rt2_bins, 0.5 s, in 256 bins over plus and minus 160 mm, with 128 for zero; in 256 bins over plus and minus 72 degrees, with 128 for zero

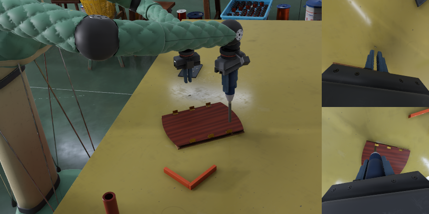R 899 9 974, 2 -3 -100, -54 -84 1, 36. L 675 273 845, -1 0 -100, 83 56 -1, 9. Camera 1040 -1172 1655, -28 80 -54, 96 28 -9

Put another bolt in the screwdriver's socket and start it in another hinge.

0 128 128 128 128 128 128 255 126 125 120 128 128 35 233
